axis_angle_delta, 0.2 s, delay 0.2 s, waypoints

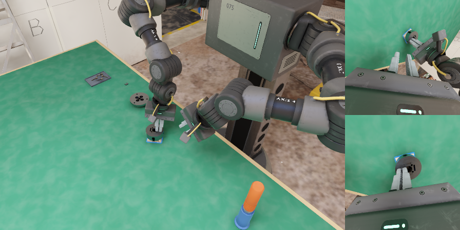R 495 -33 58, 7 -7 -100, 72 -69 10, 3. L 487 115 177, 0 -57 -82, 0 -82 57, 19. Base. Camera 885 549 827, -44 -56 -71, -78 62 0

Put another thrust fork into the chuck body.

right position: 0.2 -0.1 -0.1; rotation: 0.73 0.68 -0.01 4.3; gripper: 0.0
left position: 0.0 0.0 0.0; rotation: -0.87 -0.12 -0.49 0.3
base: 0.0 0.0 0.0
